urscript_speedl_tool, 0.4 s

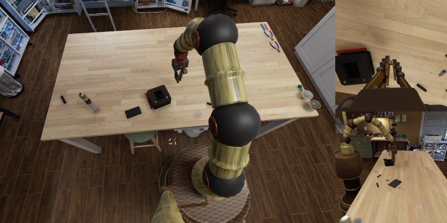R 77 847 636, 1 100 0, 94 -1 35, 8. Base. Camera 965, 0 91 42, 100 0 0

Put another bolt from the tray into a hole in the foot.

speedl(in_tool([0.027, -0.146, 0.001, 0.00, 0.01, -1.38]), a=5)
rq_move(244)
set_base([0.000, 0.000, 0.000])
